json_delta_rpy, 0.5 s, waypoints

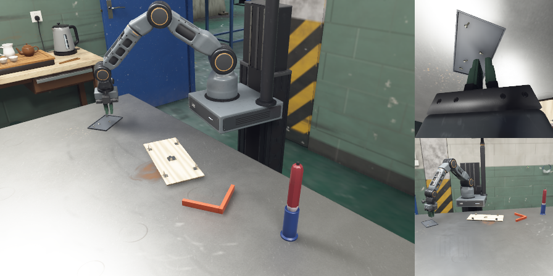R 522 -214 827, -4 -13 -99, -96 30 0, 9. Base. Camera 825 1337 1477, -40 -79 -47, -89 46 -2

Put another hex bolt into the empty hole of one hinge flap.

{"arm": {"position": {"x": -1.3, "y": 8.1, "z": -21.9}, "rotation": {"roll": -2.1, "pitch": 0.6, "yaw": 36.0}}}
